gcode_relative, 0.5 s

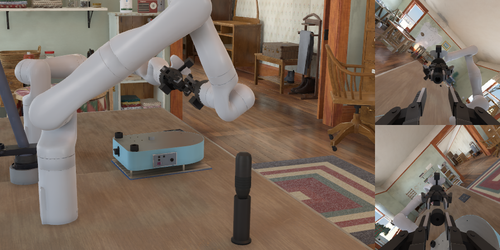R 510 -93 276, 0 100 -4, 72 -2 -69, 26. L 506 7 270, 0 -100 -1, -71 0 70, 42. Camera -65 -1671 565, 32 92 -24, 94 -33 1

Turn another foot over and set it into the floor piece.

T1 G91 G1 X-1.7 Y4.5 Z-2.3 A1.1 B0.6 C-0.3 S22.1
T2 G91 G1 X0.0 Y0.1 Z0.0
